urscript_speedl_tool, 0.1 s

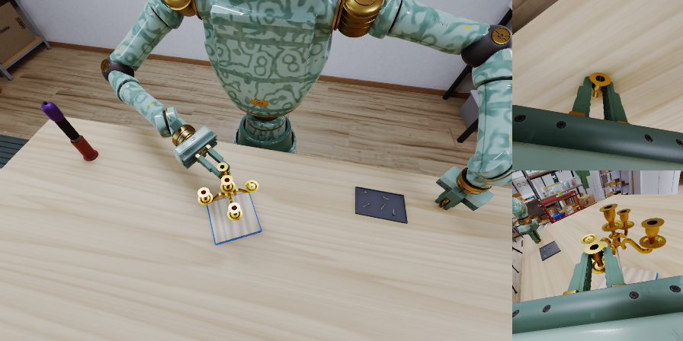R -87 528 370, 74 16 -65, -66 5 -75, 18. L 574 676 351, 9 99 6, 58 -1 -82, 17. Base. Camera 690, 0 82 57, 100 0 0

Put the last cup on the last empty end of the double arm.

speedl(in_tool([-0.011, 0.005, 0.005, 0.00, 0.00, 0.00]), a=5) # right
rq_move(216) # right
speedl(in_tool([0.000, 0.000, 0.000, 0.00, 0.00, 0.00]), a=5) # left
rq_move(219) # left
set_base([0.000, 0.000, 0.00])
